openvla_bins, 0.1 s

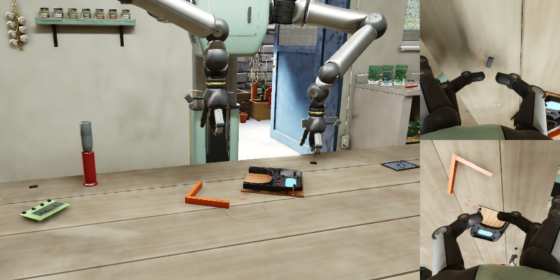R 17 -17 1124, 0 97 25, -21 -24 95, 23, tips 0 -21 129, 23 102 129, 0 20 130, -23 102 129. L 399 49 1381, 0 97 26, 0 26 -97, 17, tips 0 19 129, 23 -103 129, 0 -16 130, -23 -100 132. Base. Camera 1211, 0 -97 -26

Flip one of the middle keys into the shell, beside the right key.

128 128 128 128 128 128 48 128 128 128 128 128 128 128 128 128 128 128 128 129 130 129 130 141 131 36 128 128 128 128 128 128 128 128 128 128 128 128 128 128 128
